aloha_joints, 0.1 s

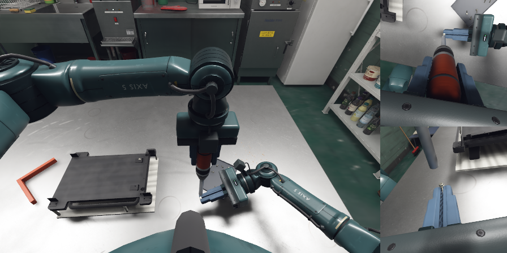R joints 21 30 -45 78 -64 71 -100, 363 -42 833, -25 93 -26, 97 26 0, 2. L joints 89 11 -84 105 -90 96 96, 358 -30 1045, 0 0 -100, 3 -100 0, 34. Torso joints 453. Base. Head 0 44. Camera 112 0 1384, 72 0 -69, 0 -100 0
[1.550, 0.192, -1.467, 1.829, -1.562, 1.673, 1.667, 0.31, 0.369, 0.530, -0.792, 1.365, -1.115, 1.242, -1.746, 0.02, 0.453, 0.000, 0.000, 0.000, 0.001, 0.767]

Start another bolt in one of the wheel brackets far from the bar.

[1.538, 0.192, -1.480, 1.826, -1.577, 1.663, 1.663, 0.22, 0.369, 0.530, -0.792, 1.365, -1.115, 1.241, -1.747, 0.04, 0.453, 0.000, 0.000, 0.000, 0.001, 0.766]
